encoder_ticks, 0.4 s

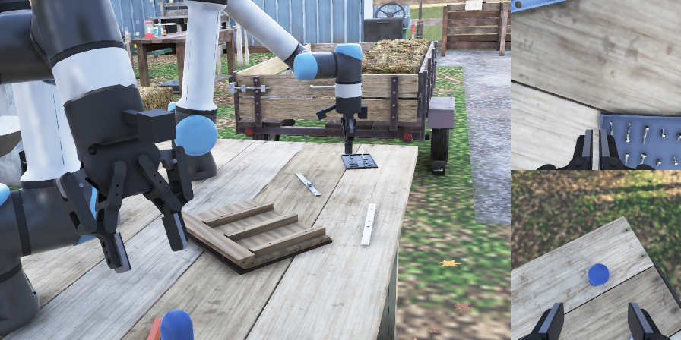R joints -44 -9 114 128 84 -15, 527 -650 295, 34 -19 -92, -47 -88 1, 60. L joints -31 9 123 132 89 -12, 523 540 79, 0 -2 -100, -32 95 -1, 6. Camera 804 -1100 524, -32 90 -30, 95 32 -5
1548,1948,3348,3504,3007,1875,60,1693,2155,3444,3545,3065,1908,6

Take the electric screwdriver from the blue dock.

1535,1964,3370,3558,2987,1860,60,1628,2211,3391,3553,3070,1791,8
